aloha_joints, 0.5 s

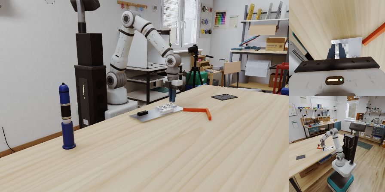R joints 87 15 119 0 46 -74, 83 -429 801, 0 0 -100, -23 -97 0, 11. Torso joints 306. Base. Camera -979 -1077 1147, 75 61 -25, 63 -78 0
[1.519, 0.253, 2.084, -0.001, 0.809, -1.286, 0.10, 0.306, 0.000, 0.000, 0.000]

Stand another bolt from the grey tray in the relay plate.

[1.418, 0.312, 1.947, 0.109, 0.918, -1.388, 0.10, 0.306, 0.000, 0.000, 0.000]
